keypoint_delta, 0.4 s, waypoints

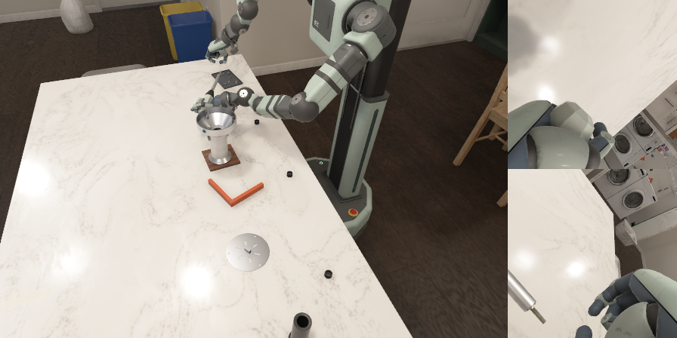R -147 671 1284, 2 98 18, -97 -2 22, 6, tips 14 26 90, 15 53 92, 6 37 62, -9 34 55. L -234 718 1076, -91 -40 -7, 41 -90 -16, 0, tips 31 -51 87, 17 -31 65, 5 -28 62, -7 -24 58. Base. Camera 1613, 0 70 71, 100 1 0

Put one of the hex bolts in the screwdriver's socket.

R526472457484503488491503479t500500500i500501500m500500500r500500500 L545451454527466560520462549t498489494i499494478m500492481r499489479 B500500500
